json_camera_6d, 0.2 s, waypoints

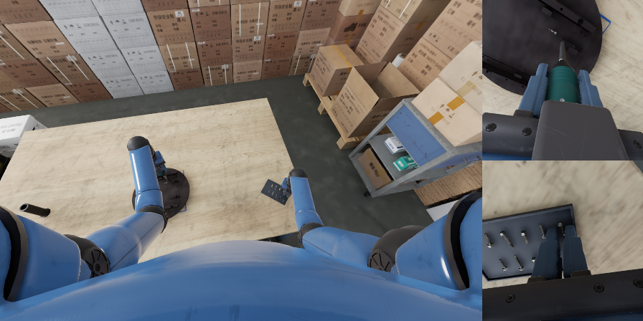R 253 184 1017, -1 51 86, 86 43 -25, 9. L -401 52 914, 0 50 87, 85 -45 26, 36. Base. Camera 993, 0 -50 -87
{"right": {"position": [0.253, 0.184, 1.017], "rotation": [0.503, -0.739, 0.448, 0.865, 0.434, -0.253], "gripper": 0.009}, "left": {"position": [-0.401, 0.052, 0.914], "rotation": [-0.522, -0.739, 0.426, 0.853, -0.453, 0.260], "gripper": 0.036}, "base": [0.000, 0.000, 0.000]}

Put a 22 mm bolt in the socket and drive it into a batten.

{"right": {"position": [0.254, 0.185, 1.020], "rotation": [0.502, -0.740, 0.448, 0.865, 0.434, -0.252], "gripper": 0.010}, "left": {"position": [-0.401, 0.052, 0.914], "rotation": [-0.522, -0.739, 0.426, 0.853, -0.452, 0.260], "gripper": 0.027}, "base": [0.000, 0.000, 0.000]}
